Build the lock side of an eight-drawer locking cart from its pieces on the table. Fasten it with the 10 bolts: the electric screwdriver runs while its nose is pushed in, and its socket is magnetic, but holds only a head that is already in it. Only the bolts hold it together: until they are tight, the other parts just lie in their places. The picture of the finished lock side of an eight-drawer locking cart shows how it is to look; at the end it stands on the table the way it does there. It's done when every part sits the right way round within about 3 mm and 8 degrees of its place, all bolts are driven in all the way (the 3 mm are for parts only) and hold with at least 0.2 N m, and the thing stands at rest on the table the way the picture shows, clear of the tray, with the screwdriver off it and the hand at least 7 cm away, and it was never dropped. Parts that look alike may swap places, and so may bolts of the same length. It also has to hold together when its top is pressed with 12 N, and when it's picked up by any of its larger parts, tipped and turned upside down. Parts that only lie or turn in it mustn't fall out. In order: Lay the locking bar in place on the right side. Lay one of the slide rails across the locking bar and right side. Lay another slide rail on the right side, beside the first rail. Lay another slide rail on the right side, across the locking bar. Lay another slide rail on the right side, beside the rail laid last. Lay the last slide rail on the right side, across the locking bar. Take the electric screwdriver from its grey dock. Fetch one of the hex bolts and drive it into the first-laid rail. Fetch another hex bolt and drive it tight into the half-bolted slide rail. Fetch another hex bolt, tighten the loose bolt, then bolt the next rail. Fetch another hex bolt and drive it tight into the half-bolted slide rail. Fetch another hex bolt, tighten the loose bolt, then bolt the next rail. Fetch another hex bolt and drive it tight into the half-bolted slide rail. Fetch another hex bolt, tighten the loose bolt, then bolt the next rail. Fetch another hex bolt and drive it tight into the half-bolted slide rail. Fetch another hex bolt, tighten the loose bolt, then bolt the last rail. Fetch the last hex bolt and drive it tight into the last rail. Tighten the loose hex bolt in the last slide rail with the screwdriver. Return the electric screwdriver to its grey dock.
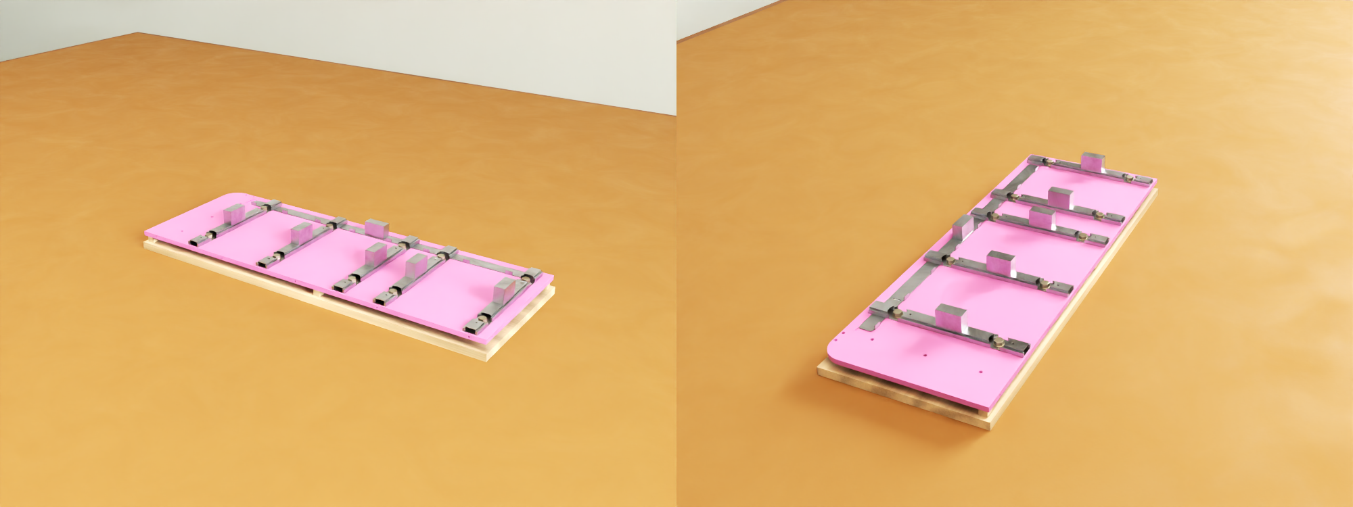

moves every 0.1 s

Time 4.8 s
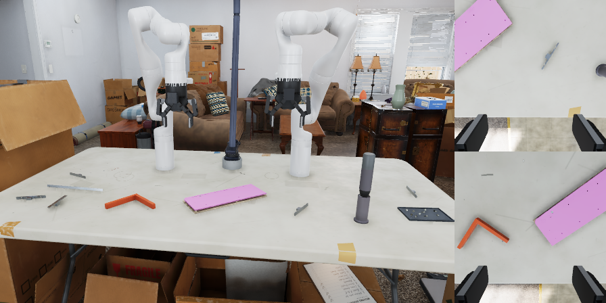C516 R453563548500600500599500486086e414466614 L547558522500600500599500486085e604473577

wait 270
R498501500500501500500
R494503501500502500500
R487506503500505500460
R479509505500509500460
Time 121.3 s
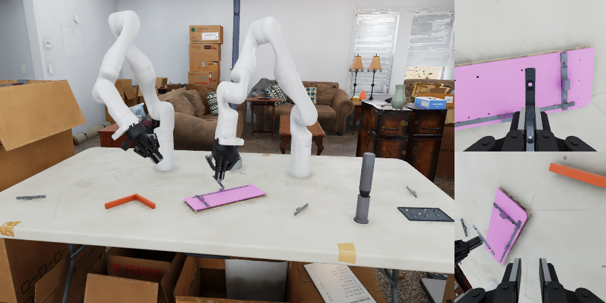C516 R430596558559580491432556547020e396470611 L492613547488599502408490461007e532480593

R446508499509510508500 L499529502499490489500
R444508499508511508500 L500528501499494493500
R444508499508511509500 L500522500
R444507500508511509500 L500518501
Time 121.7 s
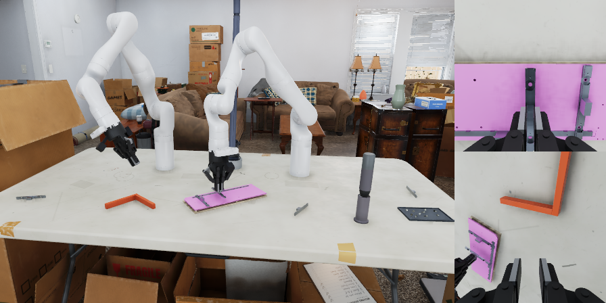C516 R408599558549587492435542563020e394471610 L491624547500600500412500452007e520488594

R444508499507511509500 L500509500
R442510498507511509500 L501504500
R444511498507511508500
R445511498506511508500
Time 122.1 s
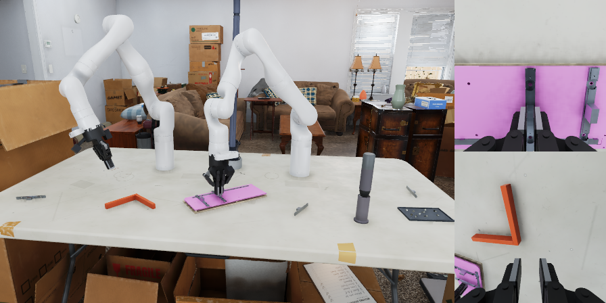C516 R387602557538592494441529575020e390475606 L491626547500600500412500452007e520489593

R446511498505512509500
R445511497505512509500
R444511497505512509500
R443512499504512509500
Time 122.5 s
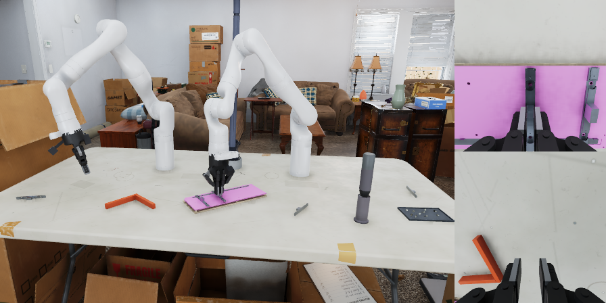C516 R361607556525597497454515588020e385480600 L491626547500600500412500452007e520489593

R444512500503512509500
R445512501503512509500
R448511500503512509500
R451511499503511509500
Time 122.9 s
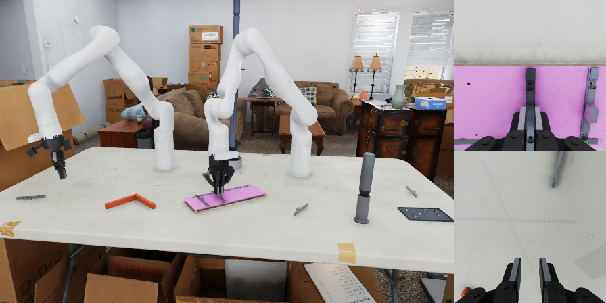C516 R341612557514599498467507594020e379486594 L491626547500600500412500452007e520489593

R455512498502510508500
R458514499502509507500
R464515500501508506500
R473517500500506505500
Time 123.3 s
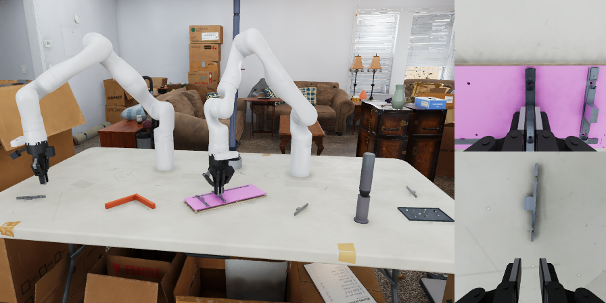C516 R320618556503600500482500598020e374493589 L491626547500600500412500452007e520489593

R485517500500504503500
R494515500
R500510500
hold
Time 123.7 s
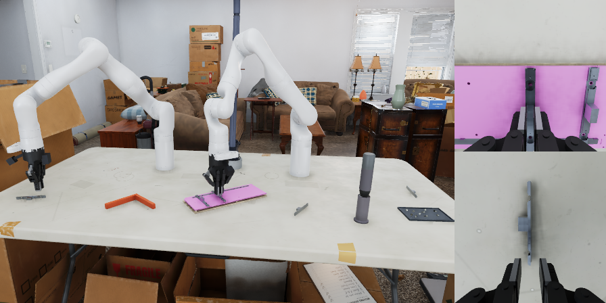C516 R316624556501600500486500599020e371497586 L491626547500600500412500452007e520489593

hold
hold
hold
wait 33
R500502500 L500501500
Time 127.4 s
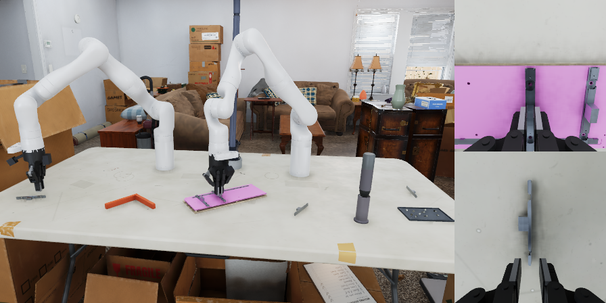C516 R316624556500600500486500599020e371497586 L491626547500600500412500452007e520489593

R500506500 L500502500499500500500
R500512500 L500503500
R500517500 L500503501
R500516499
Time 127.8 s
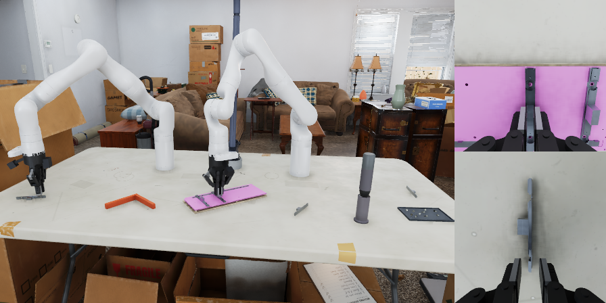C516 R316629556500600500486500599020e370499585 L491627547500600499412499452007e519489593

R500513500
R500508500
hold
hold
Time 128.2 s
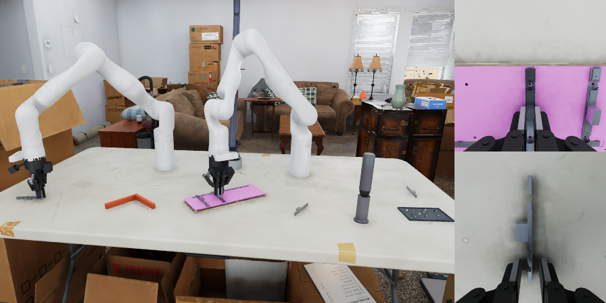C516 R316633556501600500486500599020e369501584 L491627547500600499412499452007e519489593

R500500500500500500480
hold
hold
hold
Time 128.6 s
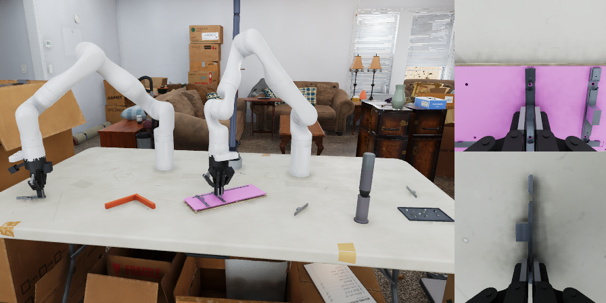C516 R316633556501600500486500599004e368501584 L491627547500600499412499452007e519489593

hold
hold
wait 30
L500500500500500499514
L500500500500500499510
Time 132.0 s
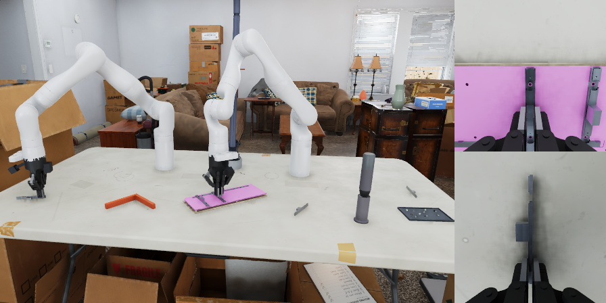C516 R316633556501600500486500599003e369501584 L491627547500600499412500452008e519490593

hold
hold
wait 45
R500499500
R500496500
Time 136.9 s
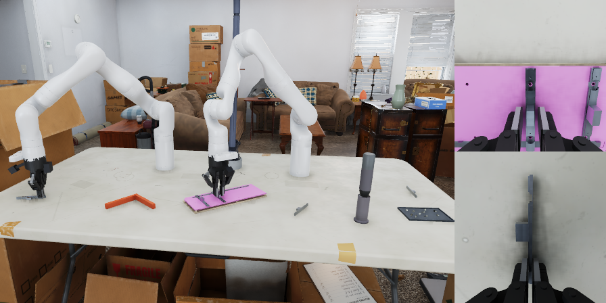C516 R316633556501600500486500599003e369501584 L491627547500600499412500452017e519490594

R500490500 L500498500
R505481500500499500500 L500496500
R513473500500497498500 L499494500
R527472501500494496500 L499491500
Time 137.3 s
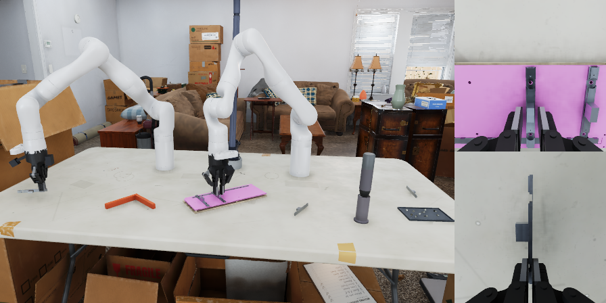C516 R320624556502600500483500599003e372497586 L491626548501600499412500452017e519489594

R541476503499491494500 L500488500500500501500
R551481501498489493500 L501486500500501501500
R553485499498489492500 L502486501500502502500
R554488499498489491500 L502483500500503503500
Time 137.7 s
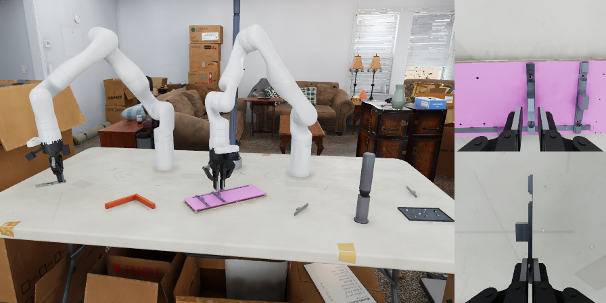C516 R341616556512599498468506595003e379487593 L492620548498600499411498454017e523486595

R555492500498489491500 L502481499501503504500
R554491500497488492500 L502481500501505505500e518487500
R555490500496488492500 L502482500501506507507
R555489501496489492500 L503483499501507508500
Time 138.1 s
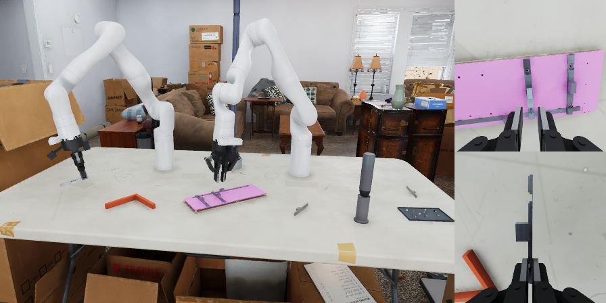C516 R364612557524597496454514588003e385481598 L493612547490599501408491461020e531480596

R555490502496489491500 L504484497500508508500
R555492501496489491500 L503485499500509508500
R554493501495489492500 L503486499500508509500
R554493500495489492500 L503486498500507509500
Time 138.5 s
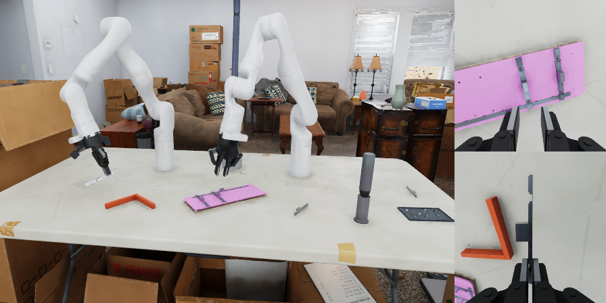C516 R387609557535593495443526578003e389476603 L494606547478598502406480472024e542475593

R553492500494489492500 L504486499500508509500
R553492500494490492500 L504486499499508509500
R553494501494490492500 L504486499499508509500
R554493501493490492500 L503486499499508509500
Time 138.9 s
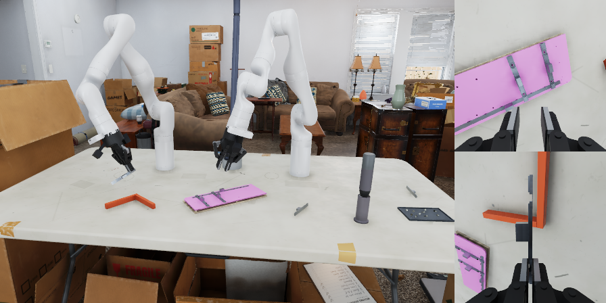C516 R406606557545589494436537567003e392474606 L495601546468595504407469482024e552471591

R554493501493490492500 L504486499499507510500
R554493500493490492500 L504486499498507510500
R554493500492490492500 L505486499498507509500
R554493501492490492500 L504486499498507509500
